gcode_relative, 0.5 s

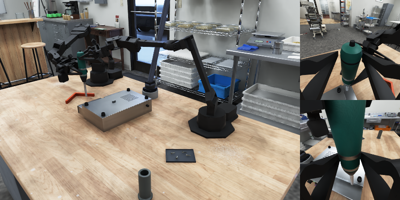R 398 -71 239, -30 90 -32, 95 32 1, 37. L 396 -70 314, 83 -47 -30, -49 -87 1, 48. Camera 943 953 587, -64 -65 -41, -71 71 -2

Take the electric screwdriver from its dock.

T1 G91 G1 X-0.5 Y-0.3 Z-2.8 A-0.3 B0.2 C0.0 S27.1
T2 G91 G1 X-0.1 Y0.9 Z3.6 A-0.2 B-0.2 C0.0 S62.3
